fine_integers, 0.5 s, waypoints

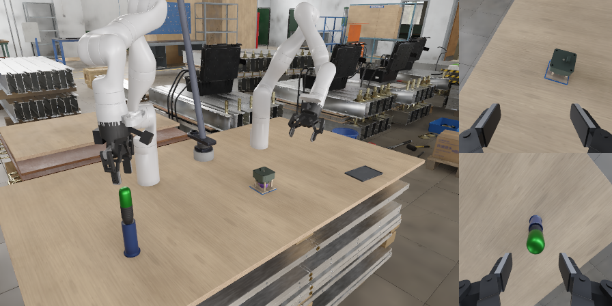R 443 -576 265, 2 2 -100, 67 -74 0, 60. L 444 182 200, 17 -65 -74, -97 -26 0, 85. Camera 1218 -855 645, -71 59 -38, 64 77 1
44252,-57588,26538,-29185,-11280,-485,6050,44423,18186,19974,20509,-15734,7873,8540

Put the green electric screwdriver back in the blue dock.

done
